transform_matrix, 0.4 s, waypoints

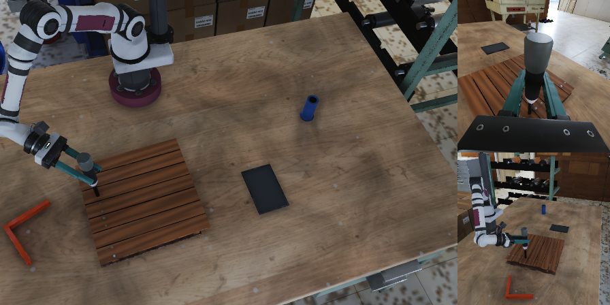R 392 -185 174, 63 71 -31, 75 -66 0, 29. Camera 1003 -117 1210, -47 24 -85, 32 94 8
matrix: 0.208 0.748 0.631 0.392 0.230 -0.664 0.711 -0.185 0.951 -0.003 -0.310 0.174; gripper: 0.029

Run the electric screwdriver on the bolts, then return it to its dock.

matrix: 0.180 0.818 0.546 0.391 0.255 -0.575 0.777 -0.184 0.950 -0.001 -0.313 0.172; gripper: 0.000
